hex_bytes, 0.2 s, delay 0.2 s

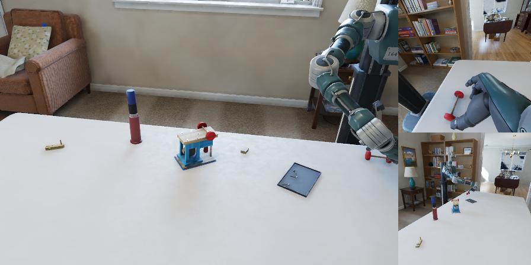R 648 596 895, 15 74 65, 97 0 -23, 60, tips 15 -4 124, 15 98 126, 6 44 74, -10 40 66, -22 39 59. Base. Camera 662, 1 51 86, 100 -1 0

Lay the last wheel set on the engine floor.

7F37FB88A8008008005F3800800800800800800800800800800800800800800800800800800
